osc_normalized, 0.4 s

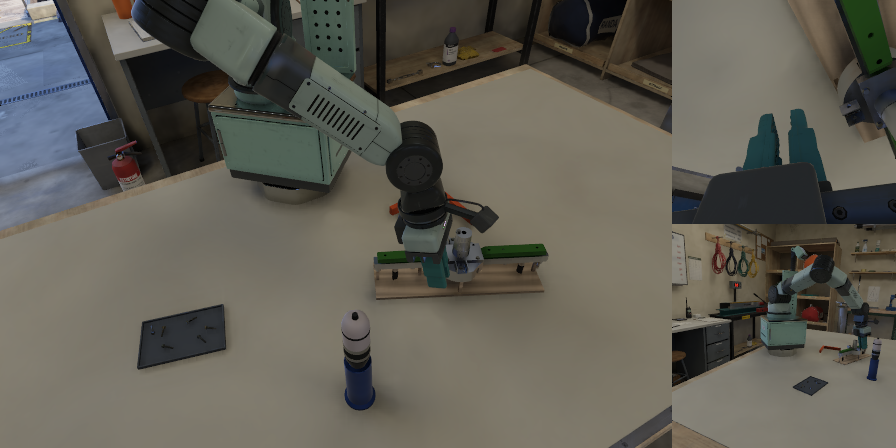R 313 389 111, 2 24 -97, -100 5 -1, 13. Camera 799 422 670, -68 -28 -68, -32 94 -7

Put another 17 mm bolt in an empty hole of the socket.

[0.335, -0.439, -0.044, 0.205, -0.027, -0.307, 0.75]
